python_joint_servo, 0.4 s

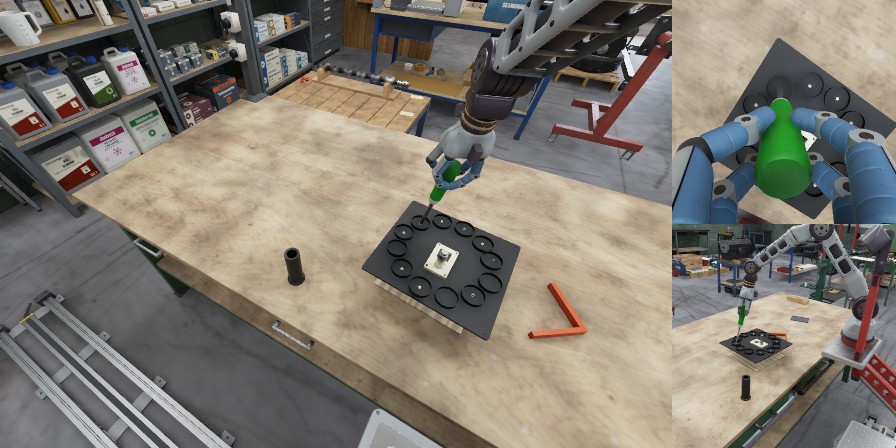R joints -24 32 98 3 41 82, 807 261 276, 14 10 -98, 50 -87 -2, 11, tips 21 -14 144, 18 13 144, -18 4 141, -18 -5 142. Torso joints 475. Base. Head 30 48. Camera 247 229 684, 58 33 -74, 50 -87 0
arm.servo_j([-0.424, 0.561, 1.703, 0.049, 0.708, 1.435])
arm.gripper.move(0.011)
arm.move_thumb(0.021, -0.014, 0.144)
arm.move_index(0.018, 0.013, 0.144)
arm.move_middle(-0.018, 0.004, 0.141)
arm.move_ring(-0.018, -0.005, 0.142)
torso.move(0.475)
base.move(0.000, 0.000, 0.000)
head.move(0.518, 0.838)

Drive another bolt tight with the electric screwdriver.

arm.servo_j([-0.424, 0.566, 1.701, 0.050, 0.704, 1.434])
arm.gripper.move(0.000)
arm.move_thumb(0.018, 0.012, 0.129)
arm.move_index(0.018, -0.026, 0.118)
arm.move_middle(-0.018, -0.025, 0.120)
arm.move_ring(-0.018, 0.025, 0.119)
